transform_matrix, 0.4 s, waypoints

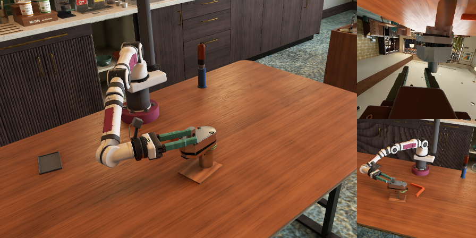R 508 -124 178, 32 95 0, -95 32 0, 38. Camera 1208 -676 737, -70 52 -49, 61 79 -5
matrix: -0.004 -0.947 0.320 0.508 -0.003 0.320 0.947 -0.124 -1.000 0.003 -0.004 0.178; gripper: 0.038

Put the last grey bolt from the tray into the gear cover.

matrix: -0.122 -0.987 0.107 0.482 -0.141 0.124 0.982 -0.056 -0.982 0.105 -0.154 0.200; gripper: 0.060
